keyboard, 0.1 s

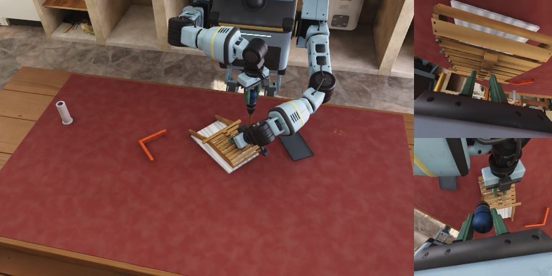R 139 954 1073, 0 100 0, -80 0 -60, 36. L 79 1132 1031, -43 71 56, -79 0 -61, 30. Base. Camera 1241, -2 74 67, 100 3 0

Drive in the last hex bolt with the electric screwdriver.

R> d6 s9 x10 L> d6 r4 s7
